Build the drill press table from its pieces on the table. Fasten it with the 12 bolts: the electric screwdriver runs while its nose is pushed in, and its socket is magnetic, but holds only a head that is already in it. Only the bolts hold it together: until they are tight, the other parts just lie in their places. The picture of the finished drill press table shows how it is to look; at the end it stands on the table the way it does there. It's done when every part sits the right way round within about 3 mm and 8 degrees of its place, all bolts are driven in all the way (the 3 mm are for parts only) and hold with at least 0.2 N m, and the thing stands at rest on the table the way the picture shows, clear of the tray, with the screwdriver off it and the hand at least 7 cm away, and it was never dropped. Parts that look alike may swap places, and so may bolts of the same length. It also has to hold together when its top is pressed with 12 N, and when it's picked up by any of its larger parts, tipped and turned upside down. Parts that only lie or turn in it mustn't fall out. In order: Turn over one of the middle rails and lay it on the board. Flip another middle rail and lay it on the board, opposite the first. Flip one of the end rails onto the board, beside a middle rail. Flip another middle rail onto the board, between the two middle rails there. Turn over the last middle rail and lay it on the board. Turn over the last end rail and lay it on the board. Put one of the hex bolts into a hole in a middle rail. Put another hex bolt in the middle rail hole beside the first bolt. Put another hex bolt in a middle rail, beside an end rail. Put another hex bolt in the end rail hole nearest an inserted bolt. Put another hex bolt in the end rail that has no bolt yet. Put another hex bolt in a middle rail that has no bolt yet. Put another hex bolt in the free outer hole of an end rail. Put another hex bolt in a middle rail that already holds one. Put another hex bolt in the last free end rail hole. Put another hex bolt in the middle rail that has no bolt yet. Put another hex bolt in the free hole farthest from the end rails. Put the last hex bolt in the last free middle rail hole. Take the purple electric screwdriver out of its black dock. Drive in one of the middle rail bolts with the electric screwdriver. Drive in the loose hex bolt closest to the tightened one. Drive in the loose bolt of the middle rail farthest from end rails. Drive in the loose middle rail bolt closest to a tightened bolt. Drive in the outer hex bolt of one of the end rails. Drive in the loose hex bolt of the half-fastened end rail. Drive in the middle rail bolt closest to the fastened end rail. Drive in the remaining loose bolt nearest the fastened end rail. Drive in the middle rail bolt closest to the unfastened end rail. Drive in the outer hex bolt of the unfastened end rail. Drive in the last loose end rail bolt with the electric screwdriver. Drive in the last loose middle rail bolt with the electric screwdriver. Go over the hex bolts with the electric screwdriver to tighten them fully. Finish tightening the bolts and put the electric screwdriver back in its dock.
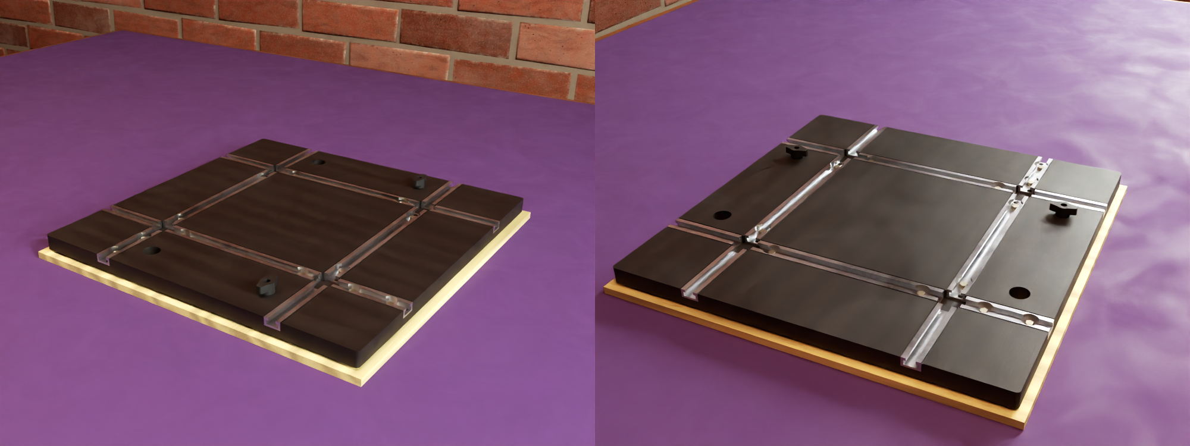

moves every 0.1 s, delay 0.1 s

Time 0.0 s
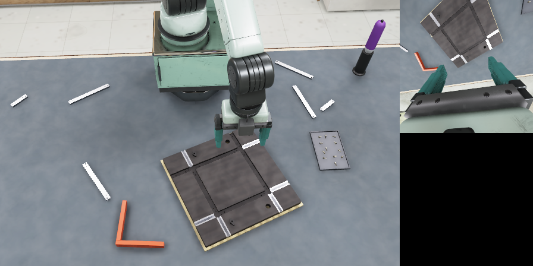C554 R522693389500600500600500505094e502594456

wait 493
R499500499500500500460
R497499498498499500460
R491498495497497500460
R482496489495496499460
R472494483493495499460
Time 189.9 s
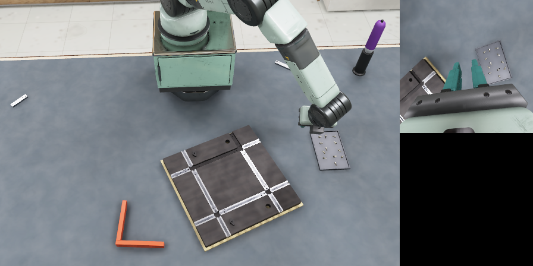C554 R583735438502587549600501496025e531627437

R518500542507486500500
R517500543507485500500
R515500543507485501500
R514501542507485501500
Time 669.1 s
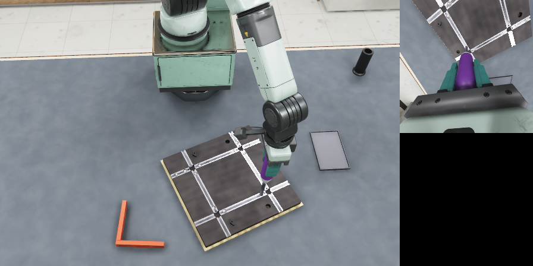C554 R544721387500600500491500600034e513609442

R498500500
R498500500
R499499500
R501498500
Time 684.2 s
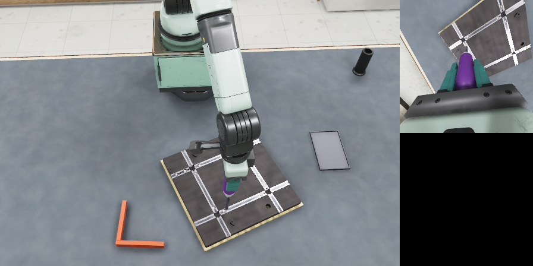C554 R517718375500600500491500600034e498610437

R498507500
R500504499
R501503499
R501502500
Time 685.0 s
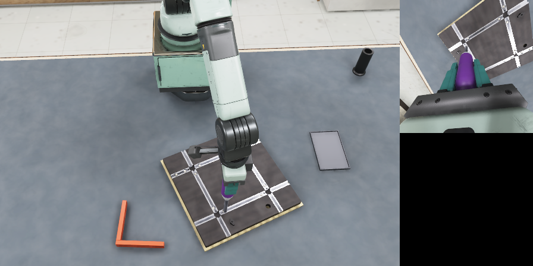C554 R517721374499600500491500600034e499611435

R502500500
R502500499
R500499499
R499498500
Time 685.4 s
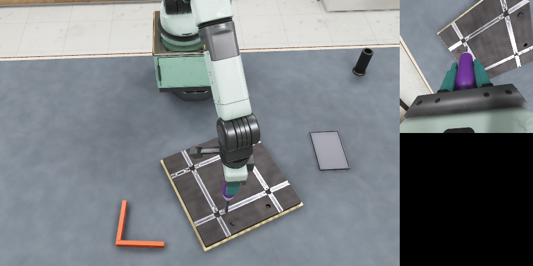C554 R518721374500600500491500600034e499612435

R497498501
R497499501
R498500500
hold
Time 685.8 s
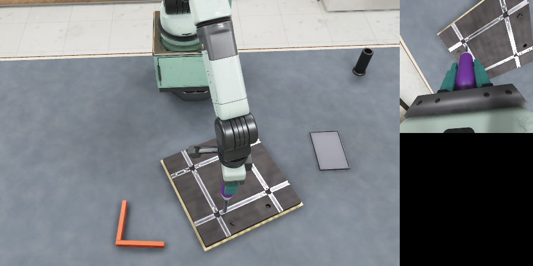C554 R517721374500600500491500600034e498611435

R500500500
R500501500
R500503500
R500504500
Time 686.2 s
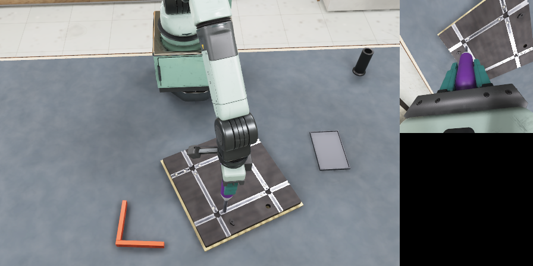C554 R517721374500600500491500600034e498611435

R500505500
R500505500
R501505500
hold
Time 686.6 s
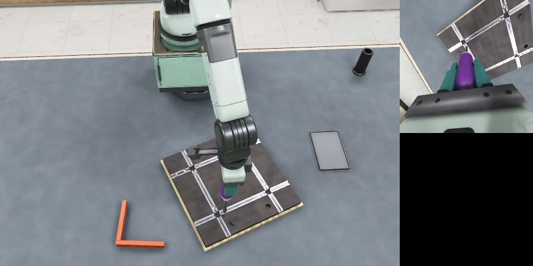C554 R517722374500600500491500600034e498612435

hold
hold
hold
R500503500
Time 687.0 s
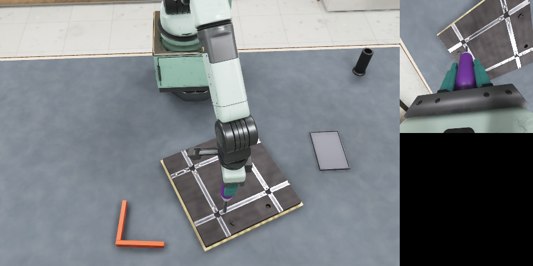C554 R517722374499600500491500600034e498612435

hold
hold
hold
hold
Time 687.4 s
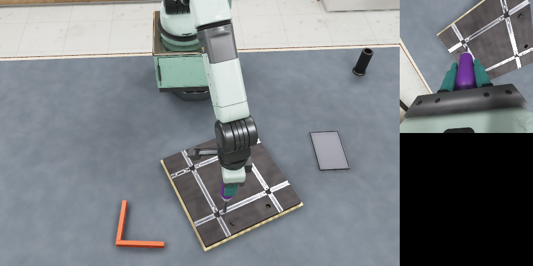C554 R517722374499600501491499600034e498612435

hold
hold
hold
hold
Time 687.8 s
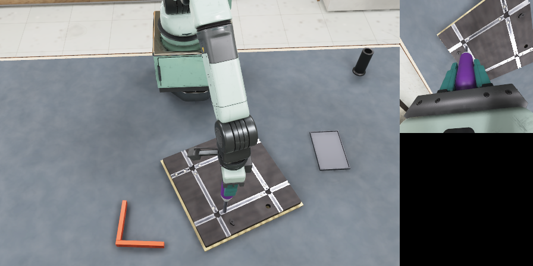C554 R517722374499600500491499600034e498612435

R500503501
hold
R500503500
R500504500
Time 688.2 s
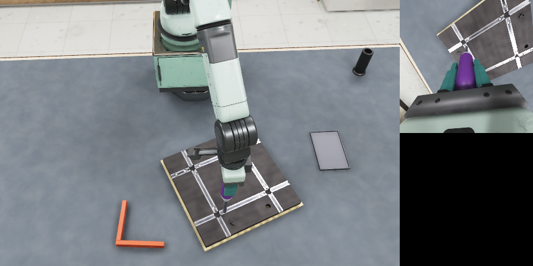C554 R517722374500600500491500600034e498612435

R500504501
R500504501
hold
R500504500
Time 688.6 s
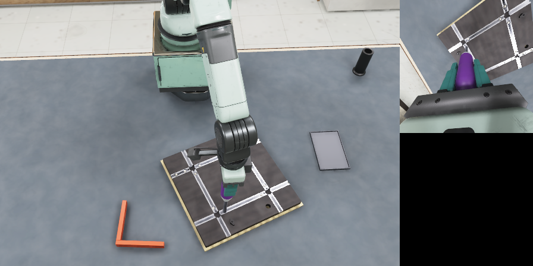C554 R517723374500600500491500600034e498612435

hold
Re504502499
hold
hold
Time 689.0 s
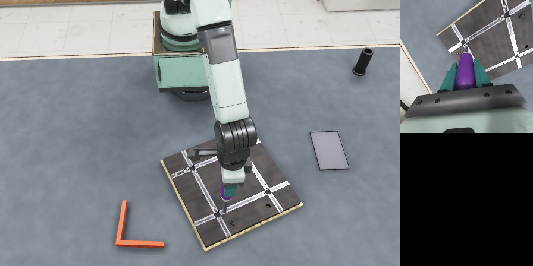C554 R517723374500600500491500600034e499612434

hold
hold
hold
R500504501
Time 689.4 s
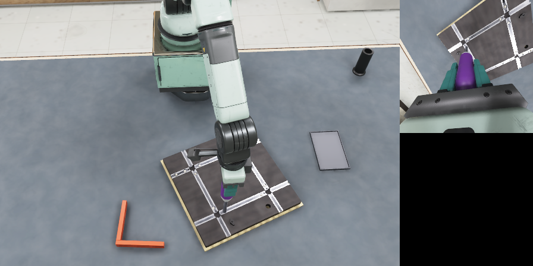C554 R517723374500600500490500600034e499612435

hold
hold
R500502501
R500500501
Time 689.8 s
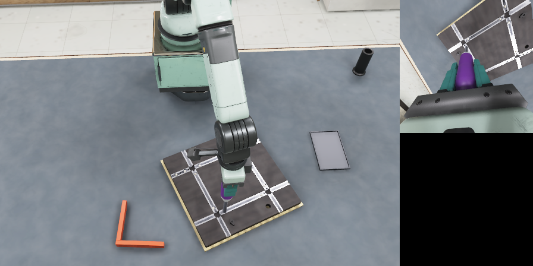C554 R517723374500600500491500600034e499612435

R500499501
R500499500
R500501500
R500503500
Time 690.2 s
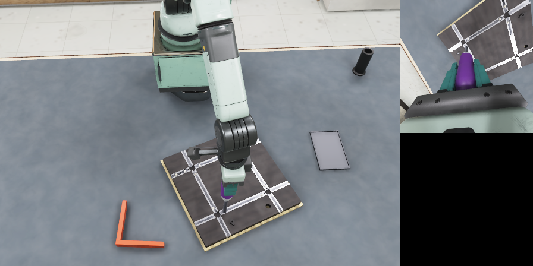C554 R517722374500600500491500600034e499612435

R500505501
R500505501
hold
hold
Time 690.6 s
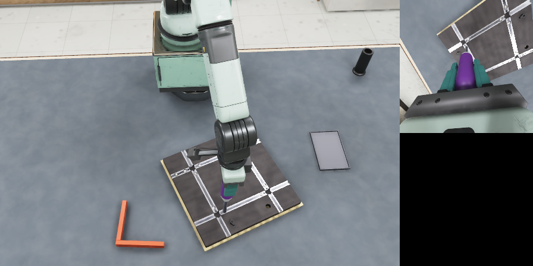C554 R517723374500600500490500600034e499612435

hold
hold
hold
hold
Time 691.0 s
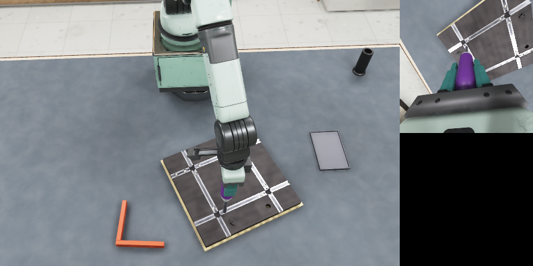C554 R517723374500600500491500600034e499612435

hold
hold
hold
R500501500
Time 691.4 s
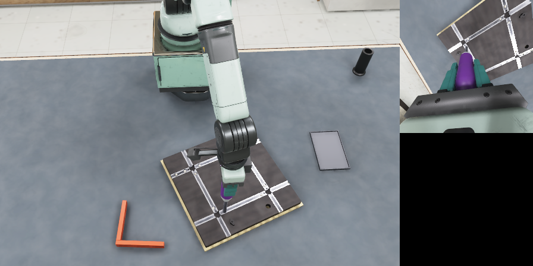C554 R517723374500600500491500600034e499612435

R500497500
R498488500
R496479501
R490478504
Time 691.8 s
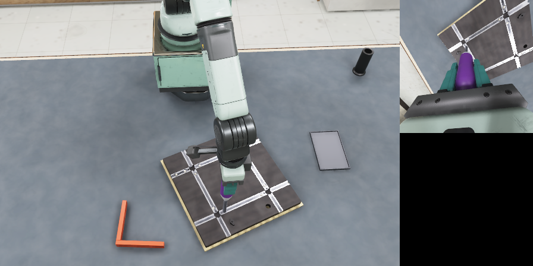C554 R516718375500600500491500600034e498610437

R485487507
R485496507
R492501504
R497503502
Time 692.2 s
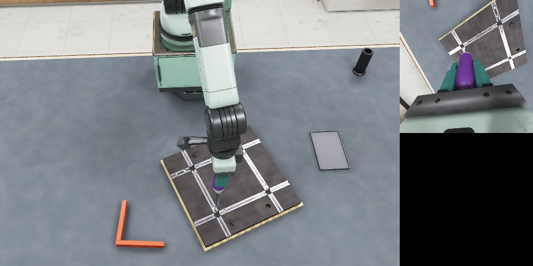C554 R511716377500600500491500600034e495606439

hold
hold
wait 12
R498502500
R496506501
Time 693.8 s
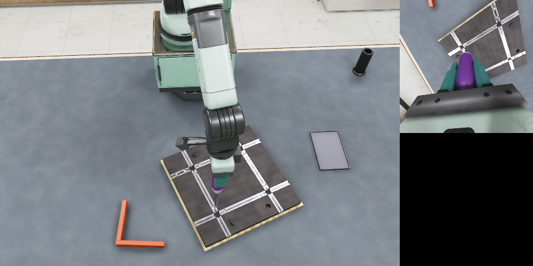C554 R510716377500600500491500600034e495607439

R496507501
R498506500
R500505500
R500504500
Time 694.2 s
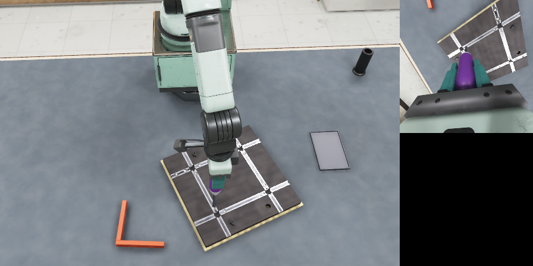C554 R509720377500600500491500600034e495608438

R500502500
R500501500
R501500501
hold
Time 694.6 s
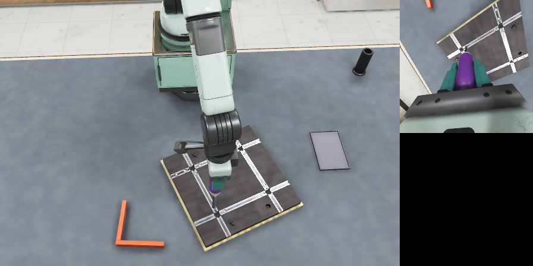C554 R509721377499600500491500600034e495608437

R502500502
R502500502
hold
R500499500
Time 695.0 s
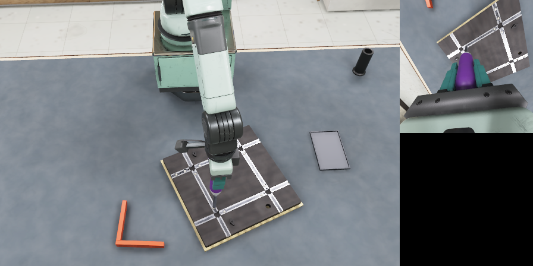C554 R510721378500600500491500600034e495608438

R499498499
R498498498
R498498497
R498499498
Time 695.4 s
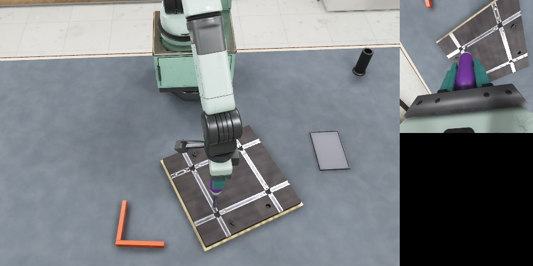C554 R509720378500600500491500600034e495608437

R499500499
R500501499
R500501500
R500502500
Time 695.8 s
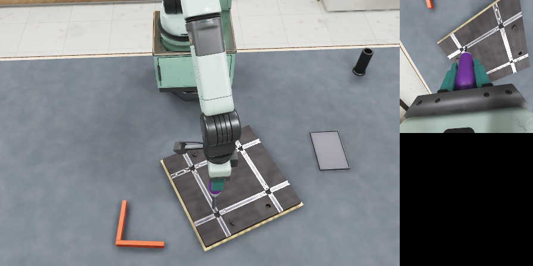C554 R509721377500600500491500600034e495609437

R500504500
R500506500
R500505500
R500505500
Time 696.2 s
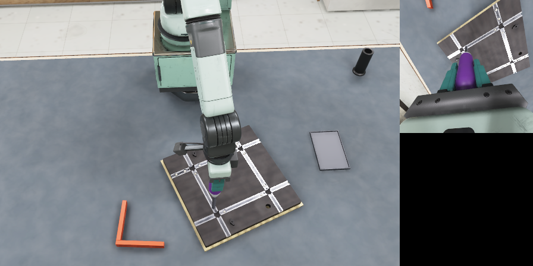C554 R509722377500600501491499600034e495609436

hold
hold
hold
hold
